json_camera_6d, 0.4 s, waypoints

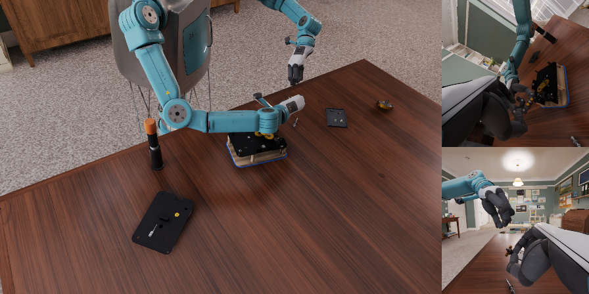R 257 -162 1270, 10 -14 99, 92 -36 -14, 0, tips 18 38 105, 19 52 108, 7 45 62. L 273 -223 1252, 10 92 38, 51 -38 77, 11, tips 17 -28 106, 17 -65 108, 7 -44 74. Base. Camera 1698, 0 -70 -72
{"right": {"position": [0.257, -0.162, 1.270], "rotation": [-0.372, -0.923, -0.095, 0.923, -0.357, -0.143], "gripper": 0.000, "thumb": [0.018, 0.038, 0.105], "index": [0.019, 0.052, 0.108], "middle": [0.007, 0.045, 0.062]}, "left": {"position": [0.273, -0.223, 1.252], "rotation": [-0.854, -0.115, 0.507, 0.509, -0.380, 0.772], "gripper": 0.011, "thumb": [0.017, -0.028, 0.106], "index": [0.017, -0.065, 0.108], "middle": [0.007, -0.044, 0.074]}, "base": [0.000, 0.000, 0.000]}

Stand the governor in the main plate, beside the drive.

{"right": {"position": [0.281, -0.172, 1.286], "rotation": [-0.298, -0.943, -0.148, 0.942, -0.265, -0.205], "gripper": 0.000, "thumb": [0.020, 0.052, 0.098], "index": [0.022, 0.039, 0.097], "middle": [0.007, 0.045, 0.062]}, "left": {"position": [0.273, -0.223, 1.252], "rotation": [-0.855, -0.114, 0.507, 0.509, -0.380, 0.772], "gripper": 0.011, "thumb": [0.017, -0.029, 0.107], "index": [0.017, -0.065, 0.108], "middle": [0.007, -0.044, 0.074]}, "base": [0.000, 0.000, 0.000]}
